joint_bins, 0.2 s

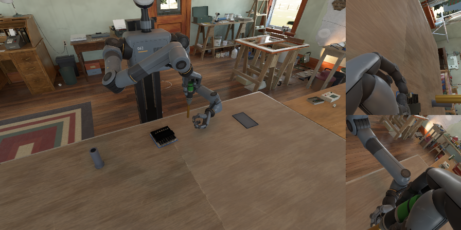R joints 67 25 -38 93 94 -91 -38, 507 83 297, 0 0 -100, -38 93 0, 27, tips 17 16 124, 25 60 125, 6 59 125, -14 43 56. L joints -2 14 2 99 88 -69 41, 508 107 83, -15 -98 12, -84 19 50, 0, tips 17 -39 107, 24 -51 109, 6 -44 68, -13 -42 60. Torso joints 644. Base. Camera 1181 -288 722, -74 30 -60, 38 92 -2

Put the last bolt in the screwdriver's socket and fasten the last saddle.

128 128 128 128 128 128 128 32 128 128 128 128 128 128 128 128 128 128 128 128 125 123 120 136 120 135 134 0 128 128 128 128 128 128 128 128 128 128 128 128 128 128 128 128
